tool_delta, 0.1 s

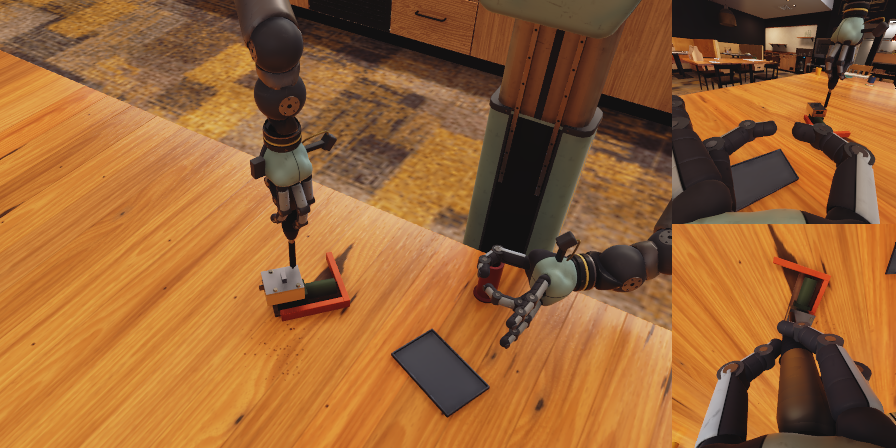R -85 716 794, -2 100 1, 59 2 -81, 25, tips 0 -9 144, 23 2 146, 0 34 146, -23 -1 145. L 232 735 648, -99 0 -12, -12 0 99, 15, tips 0 18 129, 23 -103 129, 0 -15 131, -23 -102 129. Base. Camera 1679, 0 69 73, 100 0 0

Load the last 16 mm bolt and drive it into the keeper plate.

R500500503500500500485t500519489i500499500m500473492r500500500 L500500500500500500501t500500500i500499500m500500500r500500500 B500500500
